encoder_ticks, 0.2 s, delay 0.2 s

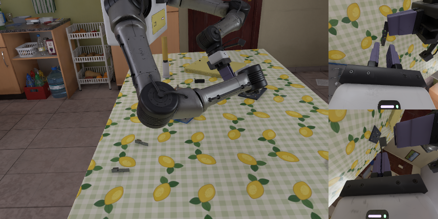R joints 32 47 -48 106 110 -58 -5, 441 -127 181, -8 90 -43, -50 33 80, 1. L joints 75 10 -104 121 31 -79 111, 383 -98 187, 51 -33 -80, -22 -94 26, 21. Torso joints 377. Base. Camera 389 -1094 571, -24 85 -47, 97 24 -6
2407,2577,1507,3258,3302,1392,1992,1,2897,2158,868,3419,2404,1144,3310,21,377,0,0,2048

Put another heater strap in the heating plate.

2407,2577,1508,3258,3302,1392,1992,0,2885,2154,862,3386,2392,1168,3298,21,377,0,0,2048
